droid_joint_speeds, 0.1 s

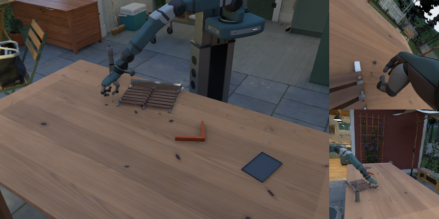R joints 90 82 51 9 -3, 72 -744 26, -3 -2 -100, 4 -100 2, 4, tips 17 33 106, 18 61 108, 6 43 74. Torso joints 711. Base. Camera 1489 -1066 880, -76 34 -55, 42 91 -1

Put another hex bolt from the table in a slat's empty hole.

[-0.06, 0.10, -0.04, -0.11, -0.13, 0.97, 0.000, 0.000, 0.000, 0.000, 0.000, 0.000, 0.000, 0.000, 0.000, 0.000, 0.000, 0.000, 0.00]
